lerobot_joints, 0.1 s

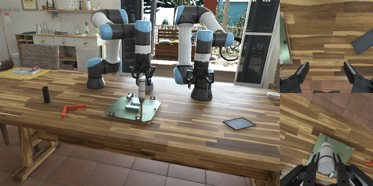R joints 36 28 70 98 90 14, 535 93 1004, 0 -1 -100, 37 -93 1, 35. L joints -16 -19 127 109 90 -16, 419 381 961, 1 0 -100, 0 100 0, 85. Camera 1522 347 1338, -90 -24 -37, -26 96 1
{"right_j1.pos": 36.3, "right_j2.pos": 28.0, "right_j3.pos": 69.9, "right_j4.pos": 97.6, "right_j5.pos": 90.3, "right_j6.pos": 14.5, "right_grip.pos": 41, "left_j1.pos": -15.6, "left_j2.pos": -18.8, "left_j3.pos": 127.3, "left_j4.pos": 108.8, "left_j5.pos": 89.9, "left_j6.pos": -15.5, "left_grip.pos": 100}

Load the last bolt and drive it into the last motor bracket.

{"right_j1.pos": 36.2, "right_j2.pos": 27.9, "right_j3.pos": 70.2, "right_j4.pos": 97.9, "right_j5.pos": 90.2, "right_j6.pos": 14.4, "right_grip.pos": 27, "left_j1.pos": -15.6, "left_j2.pos": -18.8, "left_j3.pos": 127.3, "left_j4.pos": 108.8, "left_j5.pos": 89.9, "left_j6.pos": -15.5, "left_grip.pos": 100}
